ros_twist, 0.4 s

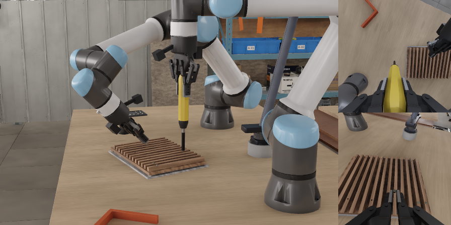R 441 69 106, -64 -24 -73, -40 92 5, 6. L 331 237 297, 1 -1 -100, 36 -93 1, 29. Camera 569 1569 539, -14 -96 -23, -99 15 0

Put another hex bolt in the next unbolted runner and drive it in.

right_twist: {linear: {x: -0.001, y: 0.072, z: -0.051}, angular: {x: -0.13, y: 0.04, z: -0.07}}
right_gripper: {position: 0.006}
left_twist: {linear: {x: 0.000, y: 0.000, z: 0.000}, angular: {x: 0.00, y: 0.00, z: 0.00}}
left_gripper: {position: 0.019}
